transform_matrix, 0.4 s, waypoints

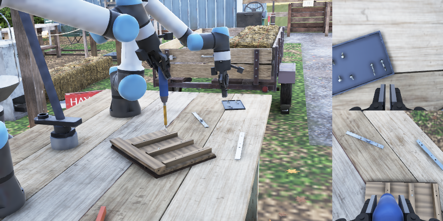R 371 109 269, 26 34 -90, 81 -59 1, 32. L 509 566 84, 8 -9 -99, -3 -100 9, 6. Camera 804 -1100 524, -32 90 -30, 95 32 -5
right matrix: 0.530 0.808 0.257 0.371 0.733 -0.589 0.339 0.109 0.425 0.008 -0.905 0.269; gripper: 0.032
left matrix: 0.996 -0.033 0.081 0.509 -0.025 -0.995 -0.094 0.566 0.084 0.092 -0.992 0.084; gripper: 0.006

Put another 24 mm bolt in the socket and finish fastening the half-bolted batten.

right matrix: 0.529 0.808 0.259 0.371 0.737 -0.589 0.333 0.110 0.421 0.014 -0.907 0.269; gripper: 0.022
left matrix: 0.983 0.183 0.004 0.517 0.183 -0.983 -0.002 0.587 0.003 0.003 -1.000 0.070; gripper: 0.008
